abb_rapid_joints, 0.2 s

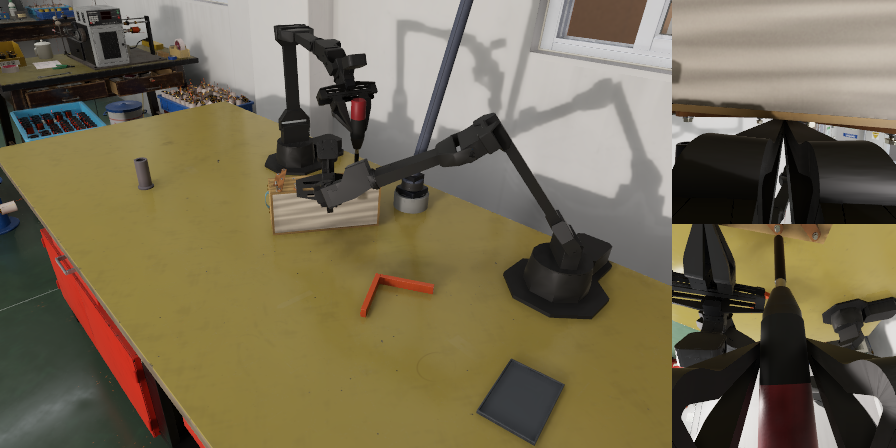R joints 71 -6 98 1 41 -1, 210 -17 283, 22 70 -68, -95 31 1, 35. L joints 49 38 77 78 72 -111, 272 -65 135, -57 -76 -31, 80 -60 -1, 0. Camera 1002 781 664, -58 -64 -50, -74 67 1
T_ROB_R: MoveAbsJ [71.4,-6.0,98.2,1.3,40.6,-1.1], vmax, fine, tool0;
T_ROB_R: g_MoveTo 35.4;
T_ROB_L: MoveAbsJ [49.2,38.3,77.1,77.9,71.8,-110.6], vmax, fine, tool0;
T_ROB_L: g_MoveTo 0.0;

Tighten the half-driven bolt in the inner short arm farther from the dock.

T_ROB_R: MoveAbsJ [71.3,-6.7,98.4,1.3,40.6,-1.1], vmax, fine, tool0;
T_ROB_R: g_MoveTo 25.4;
